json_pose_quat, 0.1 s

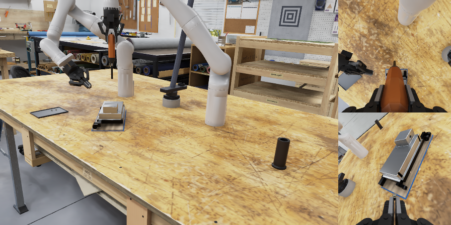R 375 -252 886, -21 82 -53, 83 -13 -54, 2. L 249 -210 1117, 0 0 -100, -75 67 0, 32. Camera 1137 976 1203, -72 -62 -31, -67 74 5
{"right": {"position": [0.375, -0.252, 0.886], "rotation": [0.462, -0.736, -0.472, -0.151], "gripper": 0.002}, "left": {"position": [0.249, -0.210, 1.117], "rotation": [0.000, 0.409, -0.913, 0.003], "gripper": 0.032}}

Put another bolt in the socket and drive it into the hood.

{"right": {"position": [0.355, -0.250, 0.886], "rotation": [0.486, -0.654, -0.536, -0.223], "gripper": 0.000}, "left": {"rotation": [0.000, 0.408, -0.913, 0.002], "gripper": 0.000}}
